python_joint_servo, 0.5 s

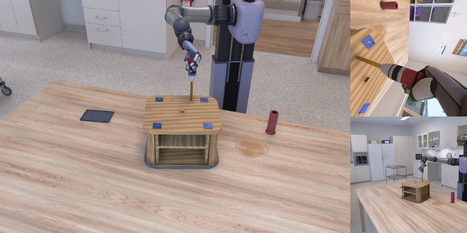R joints 119 72 67 77 -74 -40 -72, 621 -415 350, 61 -43 -67, 57 82 -1, 0, tips 15 43 99, 17 46 105, 5 39 101, -11 41 102. Torso joints 786. Base. Camera 1776 -608 912, -82 10 -56, 12 99 1
arm.servo_j([2.070, 1.251, 1.172, 1.347, -1.296, -0.692, -1.254])
arm.gripper.move(0.000)
arm.move_thumb(0.015, 0.043, 0.099)
arm.move_index(0.017, 0.046, 0.105)
arm.move_middle(0.005, 0.039, 0.101)
arm.move_ring(-0.011, 0.041, 0.102)
torso.move(0.786)
base.move(0.000, 0.000, 0.000)

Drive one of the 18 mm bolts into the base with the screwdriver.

arm.servo_j([2.060, 1.249, 1.169, 1.342, -1.293, -0.682, -1.262])
arm.move_thumb(0.025, 0.069, 0.080)
arm.move_index(0.016, 0.020, 0.090)
arm.move_middle(0.004, 0.037, 0.099)
